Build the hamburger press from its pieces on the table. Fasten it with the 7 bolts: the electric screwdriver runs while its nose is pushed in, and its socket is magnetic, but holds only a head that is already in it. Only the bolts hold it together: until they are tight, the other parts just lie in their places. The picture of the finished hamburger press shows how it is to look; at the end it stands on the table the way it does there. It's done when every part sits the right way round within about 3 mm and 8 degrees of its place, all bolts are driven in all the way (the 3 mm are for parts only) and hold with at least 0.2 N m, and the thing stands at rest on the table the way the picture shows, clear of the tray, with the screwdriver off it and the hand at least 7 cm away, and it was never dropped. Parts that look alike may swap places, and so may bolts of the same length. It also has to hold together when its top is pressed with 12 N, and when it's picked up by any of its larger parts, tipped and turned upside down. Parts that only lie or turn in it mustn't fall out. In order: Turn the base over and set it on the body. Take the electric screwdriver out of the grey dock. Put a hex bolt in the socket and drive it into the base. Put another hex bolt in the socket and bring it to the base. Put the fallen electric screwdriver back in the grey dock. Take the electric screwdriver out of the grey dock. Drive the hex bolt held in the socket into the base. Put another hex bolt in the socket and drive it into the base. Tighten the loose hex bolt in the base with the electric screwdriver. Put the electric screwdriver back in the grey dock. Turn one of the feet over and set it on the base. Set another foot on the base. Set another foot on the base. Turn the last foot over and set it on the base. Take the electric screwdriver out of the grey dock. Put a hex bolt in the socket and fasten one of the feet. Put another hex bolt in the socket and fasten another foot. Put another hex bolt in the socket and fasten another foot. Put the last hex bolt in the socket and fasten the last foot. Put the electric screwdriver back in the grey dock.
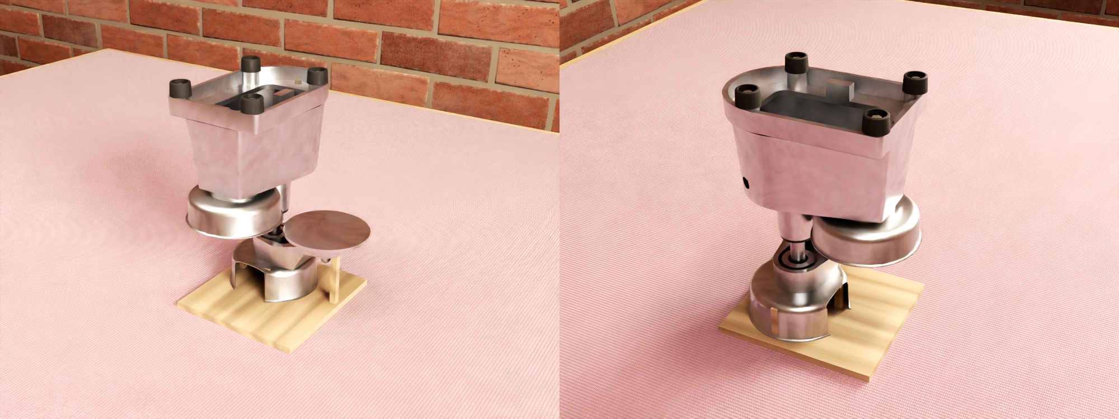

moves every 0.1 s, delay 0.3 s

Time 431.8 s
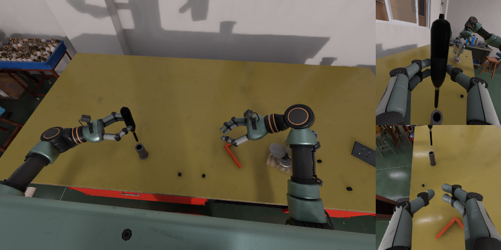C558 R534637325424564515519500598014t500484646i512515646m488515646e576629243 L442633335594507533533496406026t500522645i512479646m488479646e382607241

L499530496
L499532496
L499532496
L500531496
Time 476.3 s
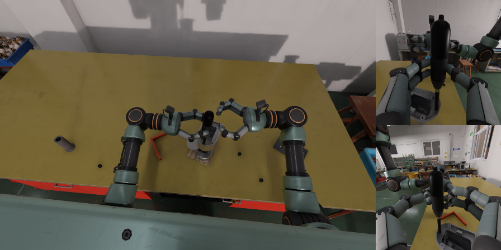C558 R523613325400499501501500600048t500467630i512532631m488532631e574628248 L513622325599499487487501401026t500522645i512479646m488479646e448631254

hold
hold
hold
hold
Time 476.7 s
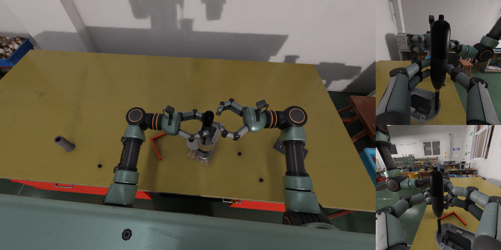C558 R523613325400499501501500600048t500467630i512532631m488532631e574628248 L513622325599499487487501401026t500522645i512479646m488479646e448631254

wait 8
L500502499
hold
hold
L499502499
hold
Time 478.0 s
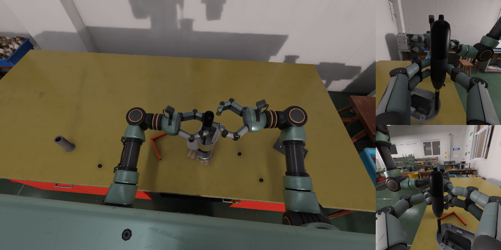C558 R523613325400499501501500600048t500467630i512532631m488532631e574629248 L513622325599499487487501401026t500522645i512479646m488479646e448631254

L499503499
hold
hold
hold
L500503499
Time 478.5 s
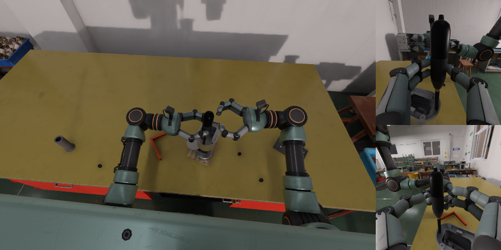C558 R523613325400499501501500600048t500467630i512532631m488532631e574629248 L513622325599499487487501401026t500522645i512479646m488479646e448631254

hold
hold
hold
hold
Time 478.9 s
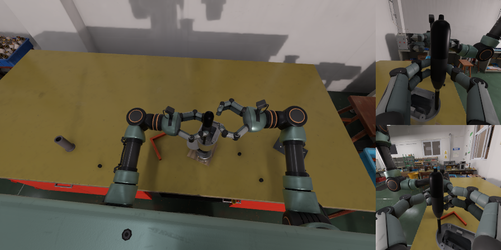C558 R523613325400499501501500600048t500467630i512532631m488532631e574629248 L513623325599499487487501401026t500522645i512479646m488479646e448631254

L499503499
hold
hold
hold
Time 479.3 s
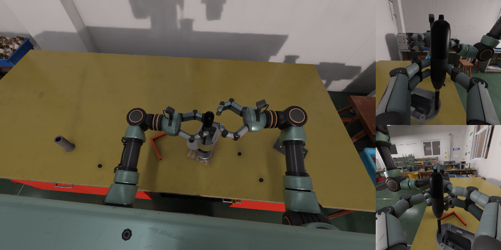C558 R523613325400499501501500600048t500467630i512532631m488532631e574629248 L513623325599499487487501401026t500522645i512479646m488479646e448631254

hold
hold
hold
hold
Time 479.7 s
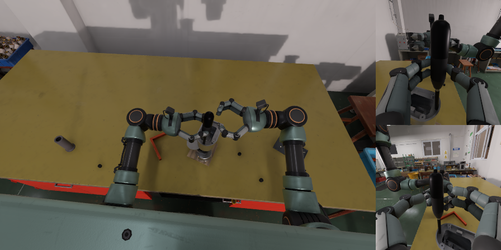C558 R523613325400499501501500600048t500467630i512532631m488532631e574629248 L513623325599499487487501401026t500522645i512479646m488479646e448631254

hold
hold
hold
hold
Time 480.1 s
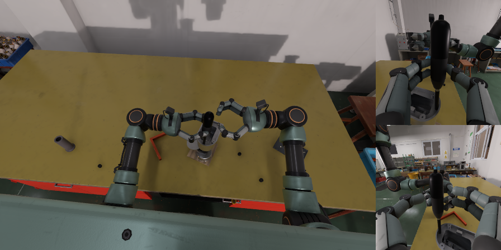C558 R523613325400499501501500600048t500467630i512532631m488532631e574629248 L513623325599499487487501401026t500522645i512479646m488479646e448631254

hold
hold
hold
hold
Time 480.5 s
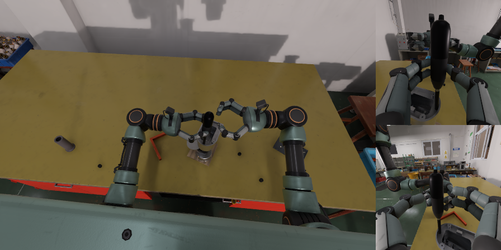C558 R523613325400499501501500600048t500467630i512532631m488532631e574629248 L513623325599499487487501401026t500522645i512479646m488479646e448631254

Lm500518494
hold
hold
hold
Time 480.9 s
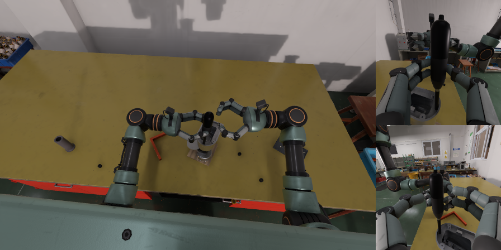C558 R523613325400499501501500600048t500467630i512532631m488532631e574629248 L513623325599499487487501401026t500522645i512479646m488479646e448631254

R497499499
R493499498
R487500497
R482500496
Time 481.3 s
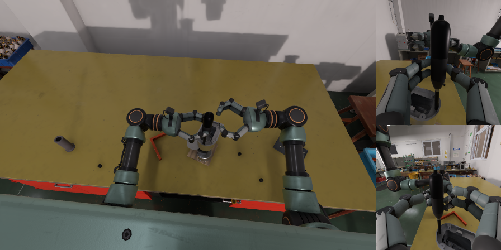C558 R522613325400499501501500600048t500467630i512532631m488532631e574629248 L513623325599499487487501401026t500522645i512479646m488479646e448631254

R480499496
R482500496
R487500497 Lm500519493
R492500499
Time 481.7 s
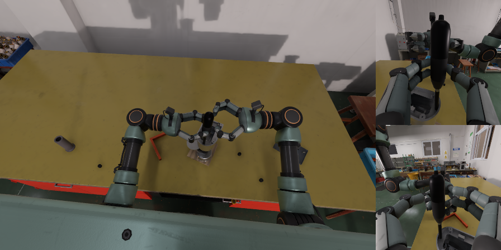C558 R517613324400499501501500600048t500467630i512532631m488532631e568630247 L513623325599499487487501401026t500522645i512479646m488479646e448631254

R496499499
hold
hold
Rt500501500i500498500m500498500
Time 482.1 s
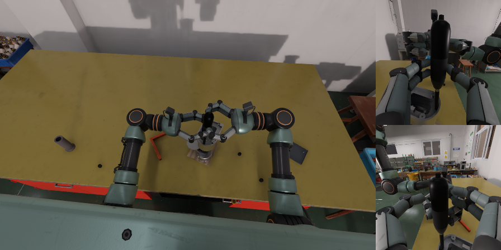C558 R512613323400499501501500600048t500467630i512532631m488532631e564630247 L513623325599499487487501401026t500522645i512479646m488479646e448631254

Rt500504500i500495500m500495500
hold
Ri500495500m500495500
Rt500502500i500499500m500499500
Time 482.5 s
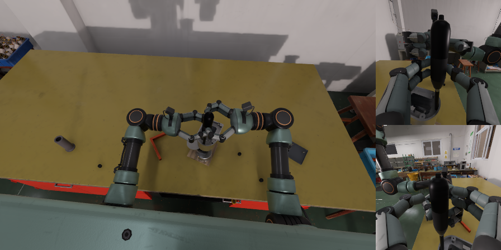C558 R512613323400499501501500600044t500469630i512529631m488529631e563630247 L513623325599499487487501401026t500522645i512479646m488479646e448631254

Rt500505498i500498499m500498499
Rt500507497i500496498m500496498
Rt500510496i500493497m500493497
Rt500513495i500489496m500489496
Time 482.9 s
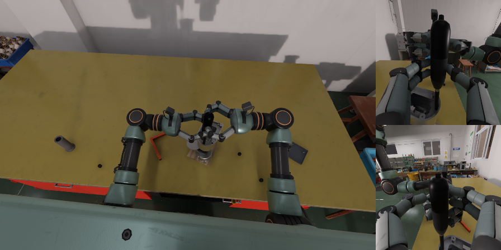C558 R512613323400499501501500600038t500472629i512527630m488527630e563630247 L513623325599499487487501401026t500522645i512479646m488479646e448631254

R500500499
Rt500510497i500490497m500490497
Rt500511496i500490497m500490497
R501499499i500489497m500489497 Li500520492
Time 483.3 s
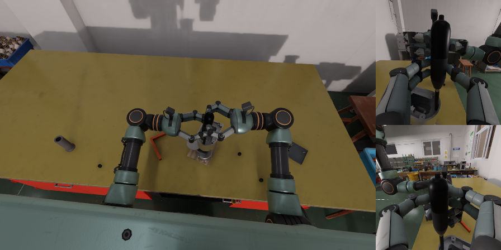C558 R512613323400499501501500600027t500479627i512523629m488523629e563630247 L513623325599499487487501401026t500522645i512479646m488479646e448631254

Rt500512495i500488496m500488496
hold
hold
hold
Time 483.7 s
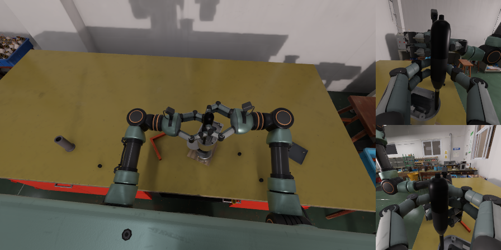C558 R512613323400499500500500600027t500479628i512523630m488523630e564630247 L513623325599499487487501401026t500522645i512479646m488479646e448631254

hold
hold
hold
hold
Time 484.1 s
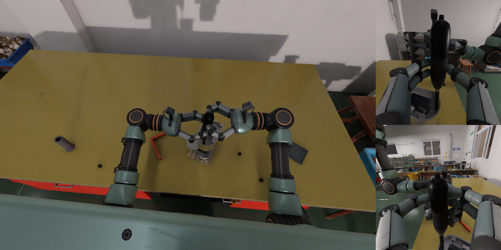C558 R512613323400499500500500600027t500479628i512523630m488523630e564630247 L513623325599499487487501401026t500522645i512479646m488479646e448631254

R500500499
R500501499
hold
R500501499
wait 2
R500501499
hold
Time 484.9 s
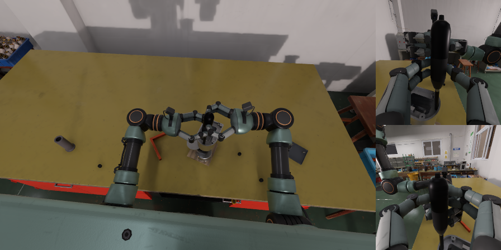C558 R512614323400499500500500600027t500479628i512523630m488523630e564630247 L513623325599499487487501401026t500522645i512479646m488479646e448631254

R500501499 L499501499
hold
R500501499
hold
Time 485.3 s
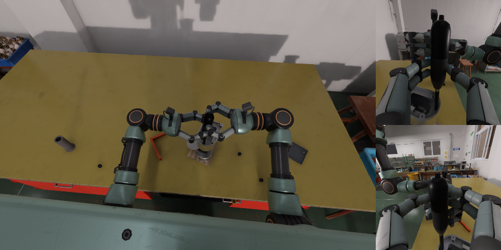C558 R512614323400499500500500600027t500479628i512523630m488523630e564630247 L513623325599499487487501401026t500522645i512479646m488479646e448631254

R500501499 L499501500
hold
Ri500488494m500488494 L499501499500500500500i500518493m500517494
R500501500t500511496m500487494 Lt500474489i500517494
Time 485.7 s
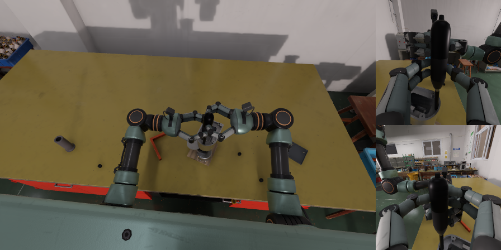C558 R512614323400499500500500600027t500480627i512523631m488523631e564630246 L513624326599499487487501401026t500524646i512480645m488480645e448631254

hold
Rm500488494 Li500518493
R500501499 L500500499m500518494
hold
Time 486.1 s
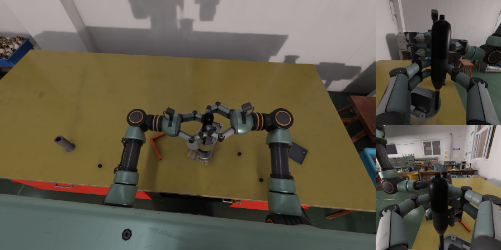C558 R512614323400499500500500600027t500479628i512523630m488523630e564630247 L513624325599499487487501401026t500523645i512480646m488480646e448631254

L500501499
hold
hold
hold
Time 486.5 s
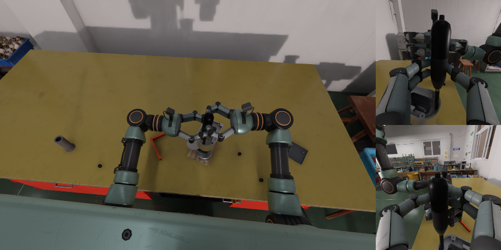C558 R512614323400499500500500600027t500479628i512523630m488523630e564630247 L513624325599499487487501401026t500523645i512479646m488479646e448631254

R500502499
hold
R500501499
hold
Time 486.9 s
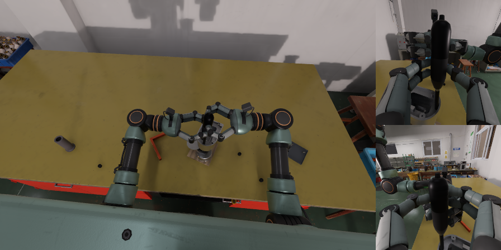C558 R512614323400499500500499600027t500479628i512523630m488523630e564630247 L513624325599499487487501401026t500523645i512479646m488479646e448631254

hold
hold
hold
hold
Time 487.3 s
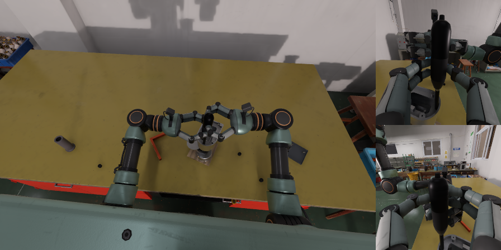C558 R512614323400499500500500600027t500479628i512523630m488523630e564630246 L513624325599499487487501401026t500523645i512479646m488479646e448631254

hold
hold
L500501499
hold
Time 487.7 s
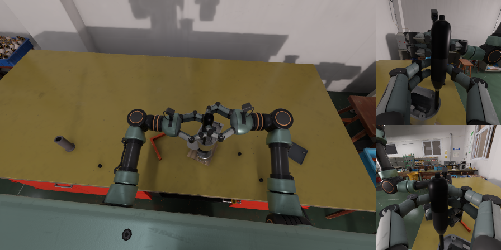C558 R512614323400499500500500600027t500479628i512523630m488523630e564630246 L513624325599499487487501401026t500523645i512479646m488479646e448631254

R500502500
hold
R500501499
hold
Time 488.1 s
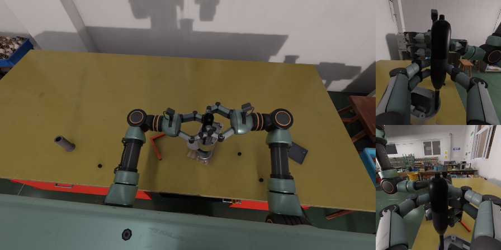C558 R512614323400499500500500600027t500479628i512523630m488523630e564630247 L513624325599499487487501401026t500523645i512479646m488479646e448631254

hold
hold
hold
hold
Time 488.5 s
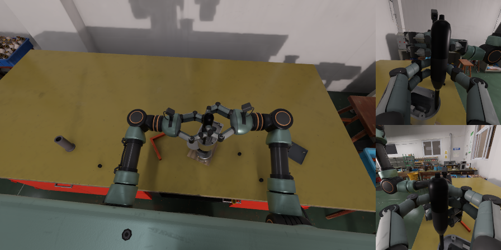C558 R512614323400499500500500600027t500479628i512523630m488523630e564630246 L513624325599499487487501401026t500522645i512479646m488479646e448631254

hold
hold
hold
hold
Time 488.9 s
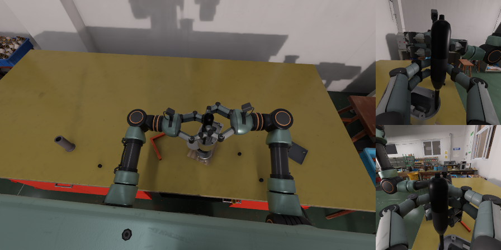C558 R512614323400499500500500600027t500479628i512523630m488523630e564630246 L513624325599499487487501401026t500522645i512479646m488479646e448631254

hold
hold
hold
hold
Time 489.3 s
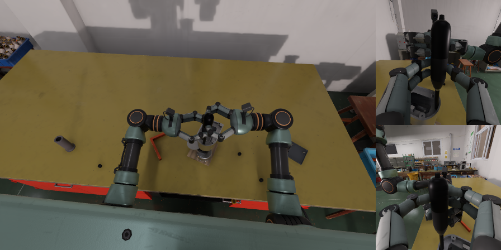C558 R512614323400499500500500600027t500479628i512523630m488523630e564630246 L513624325599499487487501401026t500522645i512479646m488479646e448631254

hold
hold
hold
hold
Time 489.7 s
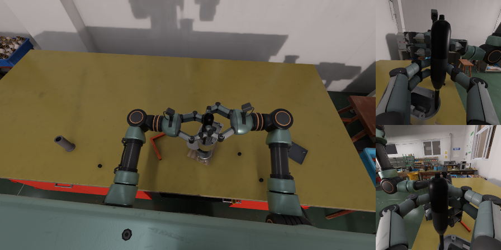C558 R512614323400499500500500600027t500479628i512523630m488523630e564630246 L513624325599499487487501401026t500522645i512479646m488479646e448631254

hold
hold
hold
hold
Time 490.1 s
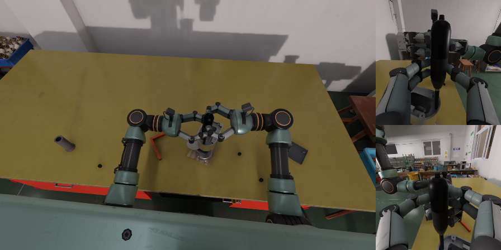C558 R512614323400499500500500600027t500479628i512523630m488523630e564630246 L513624325599499487487501401026t500522645i512479646m488479646e448631254

hold
hold
hold
hold
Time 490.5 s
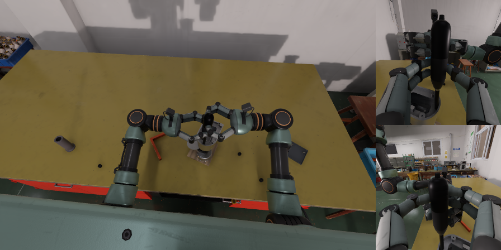C558 R512614323400499500500500600027t500479628i512523630m488523630e564630246 L513624325599499487487501401026t500522645i512479646m488479646e448631254

hold
hold
hold
hold
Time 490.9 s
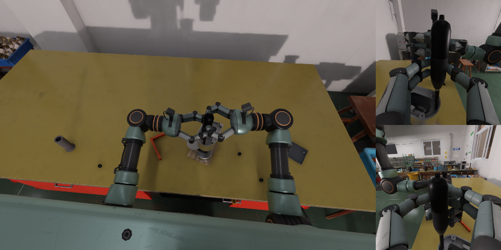C558 R512614323400499500500500600027t500479628i512523630m488523630e564630246 L513624325599499487487501401026t500522645i512479646m488479646e448631254

hold
hold
hold
hold
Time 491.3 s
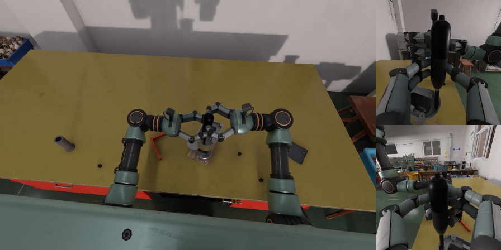C558 R512614323400499500500500600027t500479628i512523630m488523630e564630246 L513624325599499487487501401026t500522645i512479646m488479646e448631254

hold
hold
hold
hold
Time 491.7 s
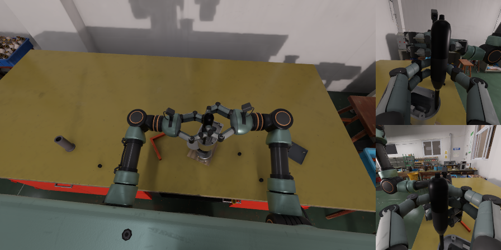C558 R512614323400499500500500600027t500479628i512523630m488523630e564630246 L513624325599499487487501401026t500522645i512479646m488479646e448631254

hold
Li500518493
hold
hold
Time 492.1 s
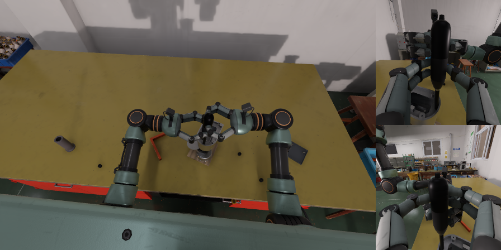C558 R512614323400499500500500600027t500479628i512523630m488523630e564630246 L513624325599499487487501401026t500522645i512479646m488479646e448631254

hold
hold
hold
Rt500509497i500490496m500490496
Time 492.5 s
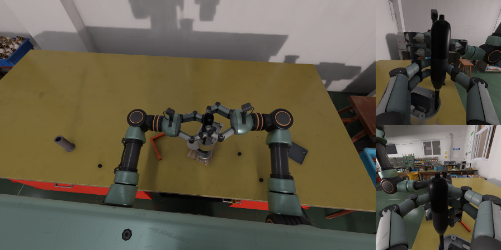C558 R512614323400499500500500600027t500479628i512523630m488523630e564630246 L513624325599499487487501401026t500522645i512479646m488479646e448631254

R501501500t500503499i500496499m500496499 L500500500
Rt500499500i500501500m500501500
R504501499t500498500i500502500m500502500 L500498500
R507500499t500501500i500500499m500500499 L500497499
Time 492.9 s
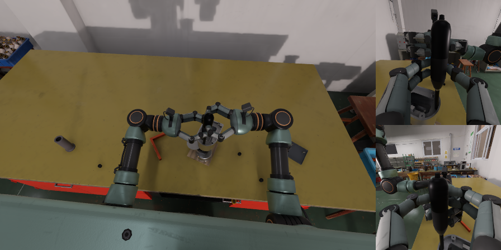C558 R512614323400499500500500600027t500478628i512523630m488523630e564630247 L513624325599499487487501401026t500522645i512479646m488479646e448631254

R513500499t500500499i500500499m500500499 L499494499
R518499499t500495500i500505499m500505499 L499491499
R520499499t500490502i500508501m500507501 L500488500
R518498498t500491502i500507501m500507501 L501486499
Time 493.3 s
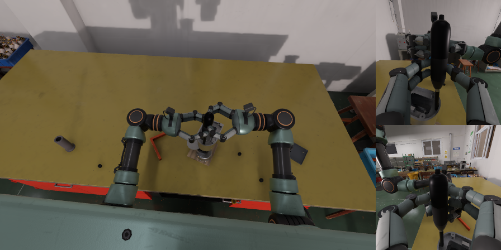C558 R515615323400499501501500600030t500478628i512524630m488524630e567630246 L513623325599500487487501401026t500522645i512479646m488479646e448631254

R514499498t500494501 L500489498
R509499498 L499492498
R503499499
hold
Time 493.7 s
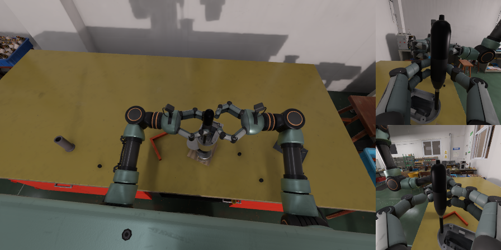C558 R522615323400499501501500600046t500468630i512531631m488531631e574629245 L513619325599500487487501401026t500522645i512479646m488479646e448631254

hold
hold
hold
B500497500
B500486498
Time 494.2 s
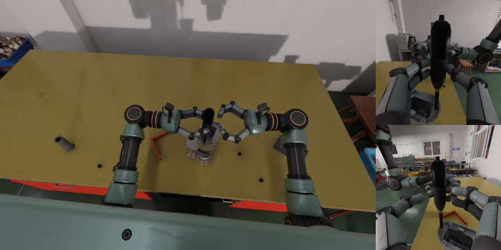C558 R523615323400499501501500600048t500467630i512532631m488532631e575629245 L513618325599499487487501401026t500522645i512479646m488479646e448631254

B499472496
B498461495
B498461495
B499471496
hold
